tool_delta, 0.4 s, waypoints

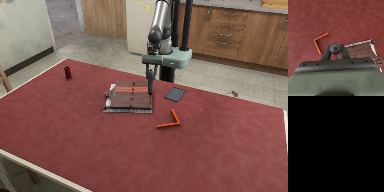R 38 623 1044, -10 81 -57, -98 0 19, 31. Base. Camera 1616, 0 58 81, 100 0 0

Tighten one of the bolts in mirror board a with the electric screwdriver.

R496500505499499499469 B500500500
